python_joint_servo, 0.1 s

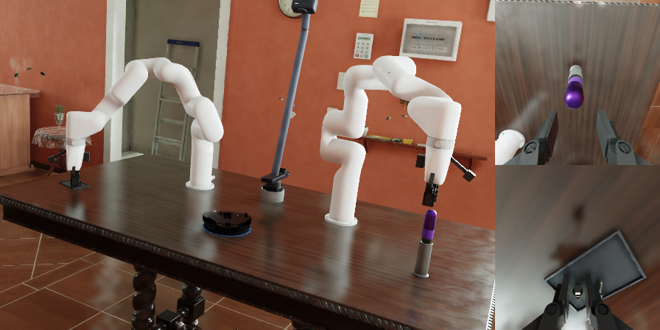R joints -31 29 -13 115 10 38 -1, 442 -699 31, 1 0 -100, -77 -64 0, 20. L joints 11 2 -60 112 2 67 -138, 384 682 252, 0 -1 -100, 100 3 0, 52. Camera 1949 877 649, -86 -45 -23, -48 88 9
right.servo_j([-0.544, 0.500, -0.234, 1.999, 0.183, 0.661, -0.022])
right.gripper.move(0.020)
left.servo_j([0.199, 0.035, -1.043, 1.950, 0.034, 1.176, -2.405])
left.gripper.move(0.052)

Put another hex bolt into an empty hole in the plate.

right.gripper.move(0.000)
